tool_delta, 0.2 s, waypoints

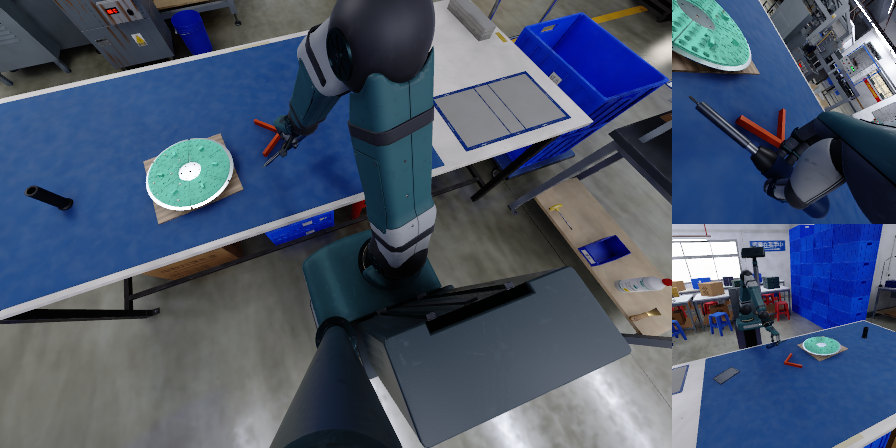R -154 613 539, 6 99 15, -68 -7 73, 24, tips 15 28 124, 22 67 125, 5 68 125. Base. Camera 716, 0 93 36, 100 0 0

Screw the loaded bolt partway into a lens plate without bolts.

R525524477491491484485t502523492i499484495m499492497 B500500500
